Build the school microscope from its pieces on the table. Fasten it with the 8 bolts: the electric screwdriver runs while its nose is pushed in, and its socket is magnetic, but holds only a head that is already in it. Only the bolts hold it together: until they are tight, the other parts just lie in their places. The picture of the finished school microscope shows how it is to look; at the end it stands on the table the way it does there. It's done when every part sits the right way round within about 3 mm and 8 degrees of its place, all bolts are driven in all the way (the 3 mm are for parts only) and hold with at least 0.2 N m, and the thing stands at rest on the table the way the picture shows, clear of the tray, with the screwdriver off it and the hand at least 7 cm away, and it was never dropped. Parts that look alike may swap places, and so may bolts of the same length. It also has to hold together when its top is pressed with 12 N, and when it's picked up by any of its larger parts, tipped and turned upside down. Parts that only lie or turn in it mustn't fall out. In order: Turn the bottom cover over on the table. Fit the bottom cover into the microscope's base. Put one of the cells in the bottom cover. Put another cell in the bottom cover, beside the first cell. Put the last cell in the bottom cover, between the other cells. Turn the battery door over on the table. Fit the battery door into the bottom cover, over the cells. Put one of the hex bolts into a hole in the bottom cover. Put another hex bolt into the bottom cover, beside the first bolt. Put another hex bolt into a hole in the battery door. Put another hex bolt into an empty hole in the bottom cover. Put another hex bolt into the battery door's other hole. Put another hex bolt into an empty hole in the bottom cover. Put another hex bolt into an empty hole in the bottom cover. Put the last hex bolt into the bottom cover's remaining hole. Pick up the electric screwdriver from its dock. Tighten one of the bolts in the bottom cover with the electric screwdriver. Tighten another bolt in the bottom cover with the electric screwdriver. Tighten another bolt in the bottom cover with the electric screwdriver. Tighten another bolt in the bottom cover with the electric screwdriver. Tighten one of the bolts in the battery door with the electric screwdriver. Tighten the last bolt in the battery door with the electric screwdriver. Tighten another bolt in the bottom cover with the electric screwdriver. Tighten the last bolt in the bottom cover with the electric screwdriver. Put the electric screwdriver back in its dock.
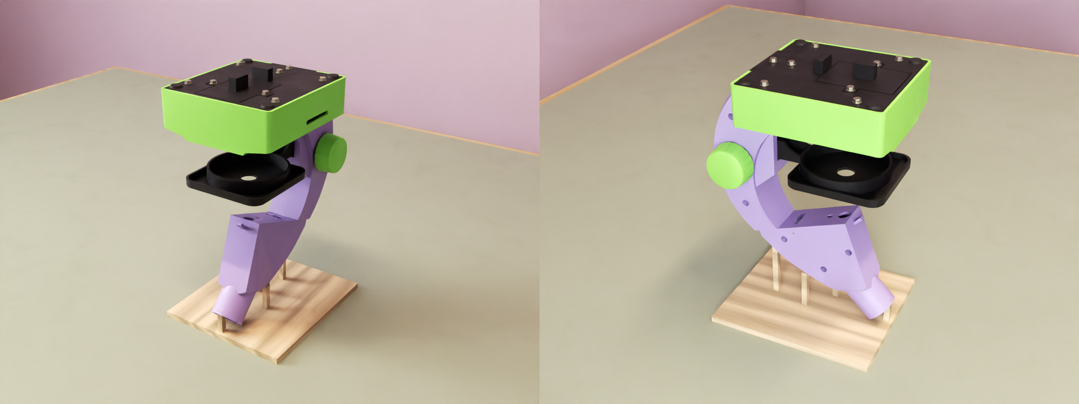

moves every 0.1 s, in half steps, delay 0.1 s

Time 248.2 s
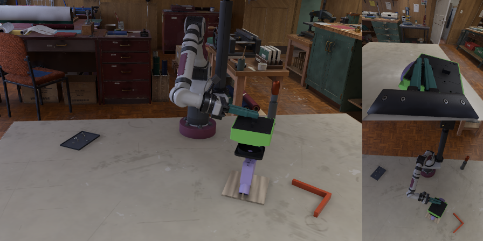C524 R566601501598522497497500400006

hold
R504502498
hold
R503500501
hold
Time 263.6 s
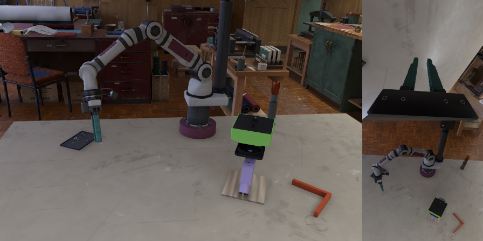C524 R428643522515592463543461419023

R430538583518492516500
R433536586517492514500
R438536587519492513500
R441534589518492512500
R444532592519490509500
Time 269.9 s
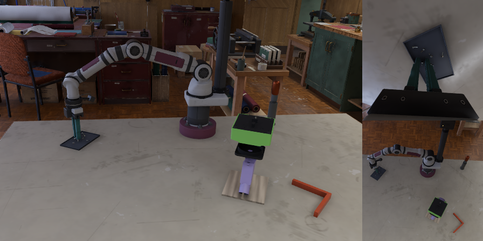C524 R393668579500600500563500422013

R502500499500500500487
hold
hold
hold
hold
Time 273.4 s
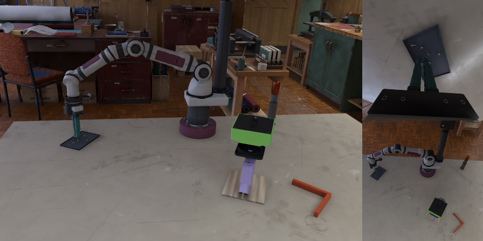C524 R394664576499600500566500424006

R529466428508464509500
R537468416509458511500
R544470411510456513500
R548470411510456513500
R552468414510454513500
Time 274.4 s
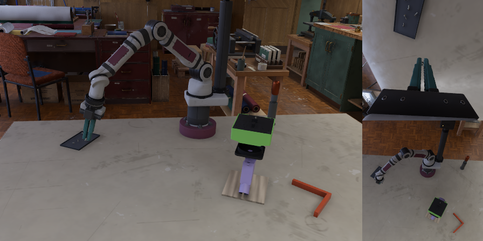C524 R415647537473596509595528488006

R571468427511454515500
R572468429511454515500
R575468432511456515500
R577466436513456514500
R580466439512456517500
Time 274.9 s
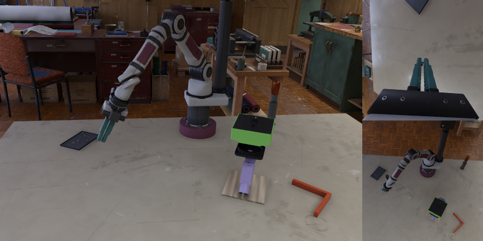C524 R433638518457590503587540529006

R582466444512454517500
R586466447513454519500
R589464448513456519500
R591466453511456519500
R593464457511456519500
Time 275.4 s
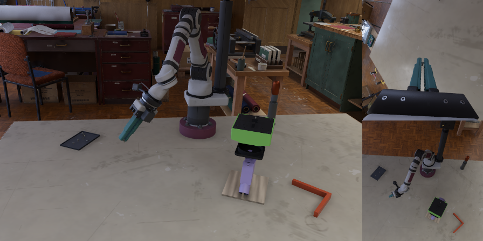C524 R454629503443582493560548564006

R595464463512456521500
R597464466512458521500
R598464470510458522500
R598466474510458522500
R599466481510458524500
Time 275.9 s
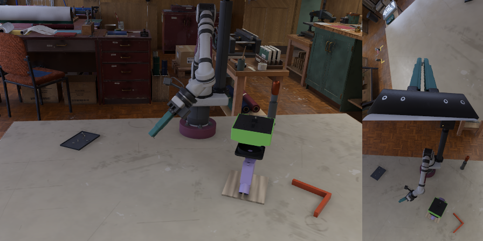C524 R479619493434571476522549585006

R600464484511458526500
R602462488509458526500
R602462492508458527500
R600462498508460527500
R601462501508460527500
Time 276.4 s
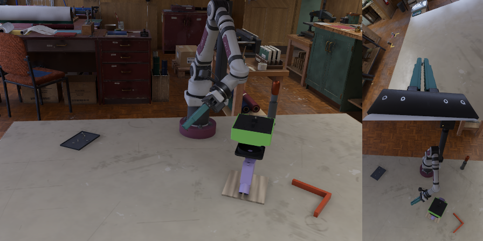C524 R505609488431558456478542588006

R601462506506460528500
R601462510504460529500
R601466517503462531500
R601472521501462532500
R602478527501462532500
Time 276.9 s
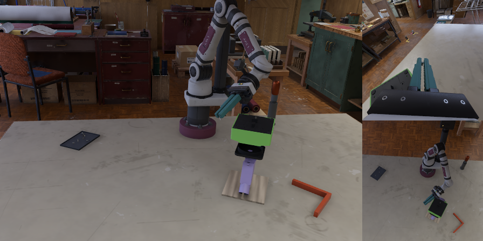C524 R532599490438543434440527575006

R600484533499462533500
R594492535499466533500
R584502533498470529500
R564508526497476523500
R544510520498482516500
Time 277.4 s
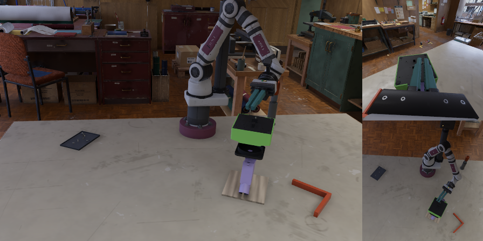C524 R558595498451526417415507552006

R525512511500492509500
R511512504500498504500
hold
hold
hold
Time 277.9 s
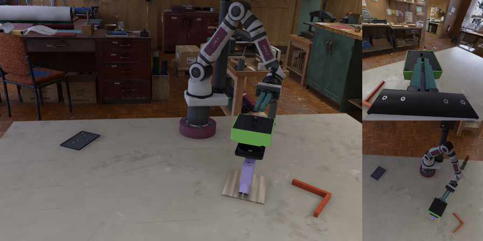C524 R565597501456521412411500545006

hold
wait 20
R496504502500498500500
R495506502
R495508502
R497508503
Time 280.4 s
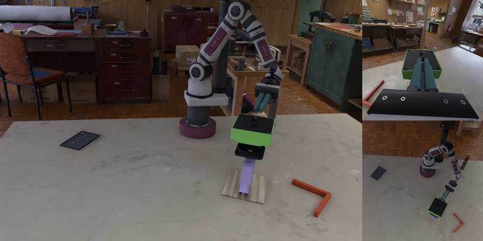C524 R564598502457521412410500544006

R497508503
R498508501
R498508501
R500508500
R500508500
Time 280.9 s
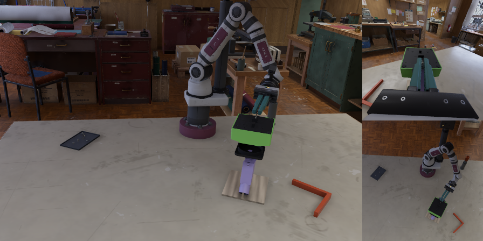C524 R563600502457521412410500544006

R500506500
R500500500
hold
hold
hold
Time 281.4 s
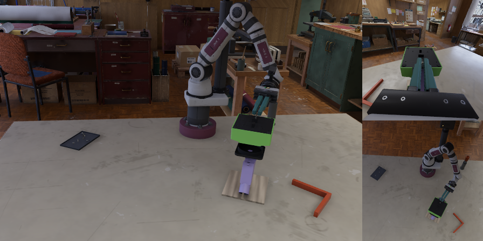C524 R563601502457521412410500544006

hold
hold
hold
hold
R502500499
R504502498
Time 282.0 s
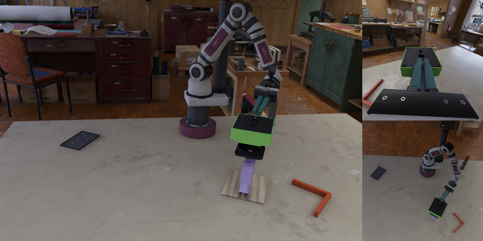C524 R563601502457521412410500544006

R503502501
R503504501
R501502502
R499502503
hold
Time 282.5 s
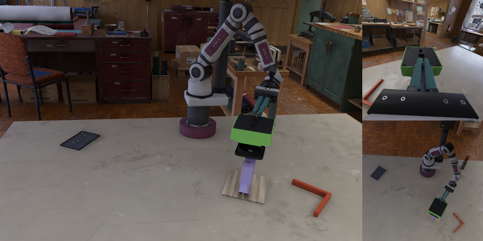C524 R564601502457521412410500544006

R498502501
R498500501
R496500500
hold
R497502499
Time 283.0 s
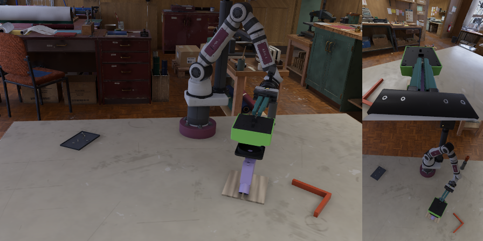C524 R563601502457521412410500544006

R499502498
R498502496
R500502496
hold
R501502497
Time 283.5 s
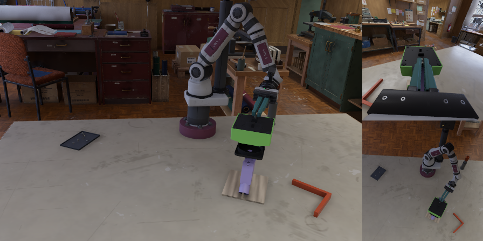C524 R563602502457521412410500544006

R503502497
R504500498
R504502498
R502502499
R500502500
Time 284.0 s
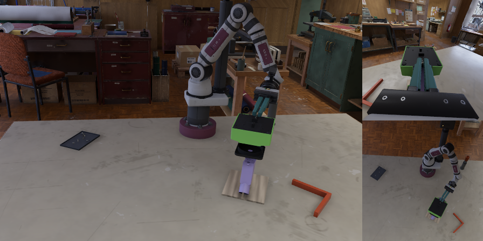C524 R564602502457521412410500544006

hold
hold
R499500498
hold
hold
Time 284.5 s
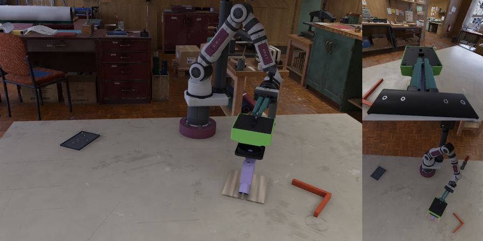C524 R564602502457521412410500544006

R499500498500500500514
R500500500500500500504
hold
hold
hold
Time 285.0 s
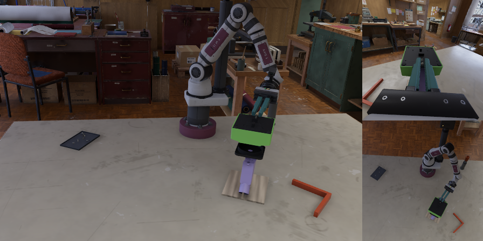C524 R564602502457521412410500544010

hold
hold
hold
hold
hold
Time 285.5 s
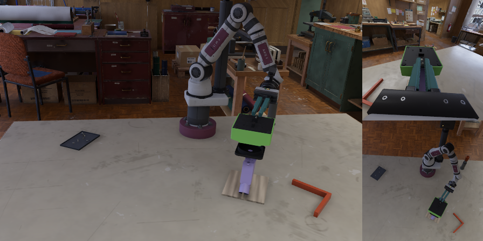C524 R563602502457521412410500544010

hold
hold
hold
hold
hold
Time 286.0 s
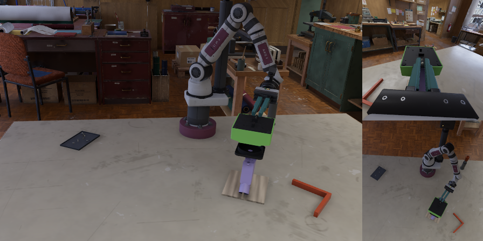C524 R563602502457521412410500544010

hold
hold
hold
hold
hold
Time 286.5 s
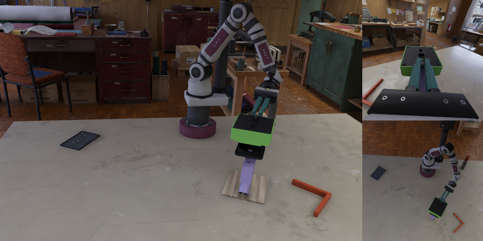C524 R563602502457521412410500544010

hold
hold
hold
hold
hold
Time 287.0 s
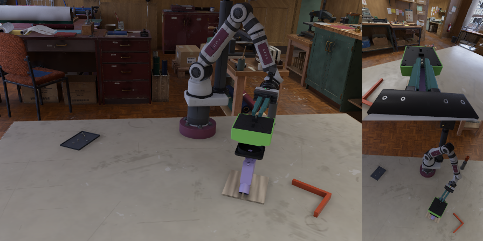C524 R563602502457521412410500544010

hold
hold
hold
hold
hold
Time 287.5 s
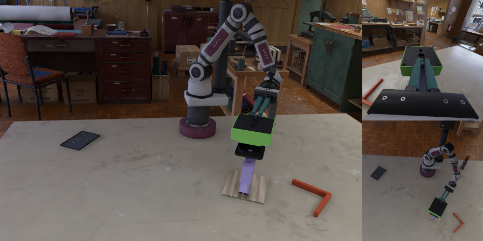C524 R563602502457521412410500544010

hold
hold
hold
hold
hold
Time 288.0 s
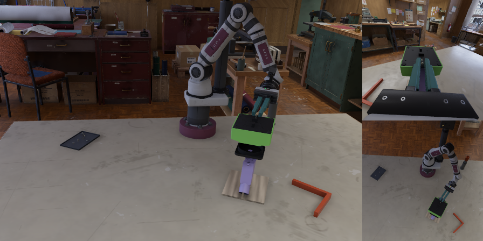C524 R563602502457521412410500544010

hold
hold
hold
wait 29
R500498500
R500494500
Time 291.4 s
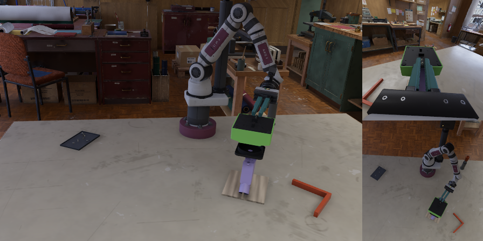C524 R563602502457521412410500544010

R497484499
R494476496502502499500
R483472490503506497500
R467472484503510492500
R445482474506518489500
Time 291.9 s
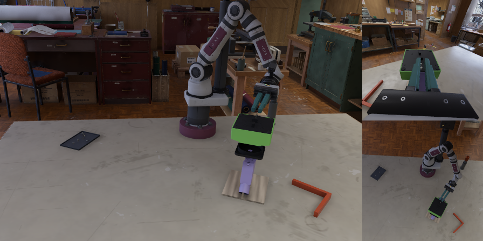C524 R562597501456523413411500546010

R424494466511526484500
R408504464512530482500
R400512466510532478505
R397520469510532478500
R395526476510532478503
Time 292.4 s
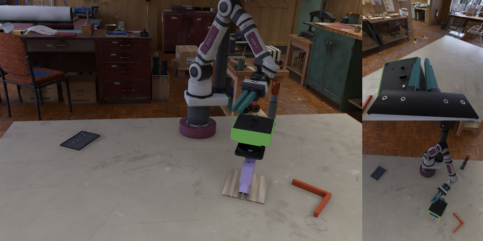C524 R542597493443537427423508564010

R396532482508532479500
R396536487506534478500
R396540491506534478500
R395542496506532478500
R397544499506532478500
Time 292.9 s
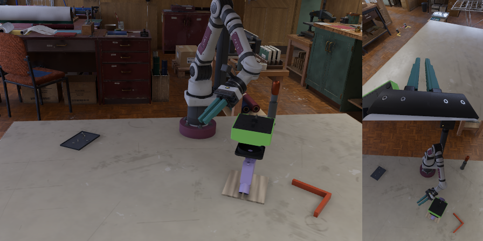C524 R514605488434554448447515583013

R398542506504532479503
R396542511502534479500
R396542517502534479504
R396542522502534479500
R399540525502532479500
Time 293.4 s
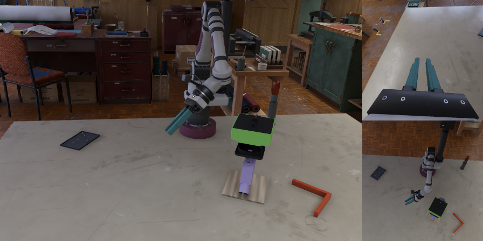C524 R487616490434568469476520595017

R402540530500532480500
R402540536498534481500
R404538540498534481500
R407538543498534481503
R410538548498534481500
